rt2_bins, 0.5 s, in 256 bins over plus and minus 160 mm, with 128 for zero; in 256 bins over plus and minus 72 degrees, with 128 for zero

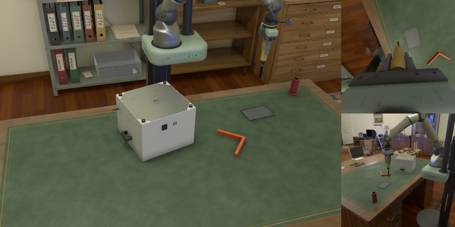R 397 388 296, -1 -1 -100, 98 -18 -1, 34. Base. Camera 1849 -535 1065, -78 25 -57, 29 96 2

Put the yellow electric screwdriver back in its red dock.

0 117 218 116 128 128 128 199 128 128 128
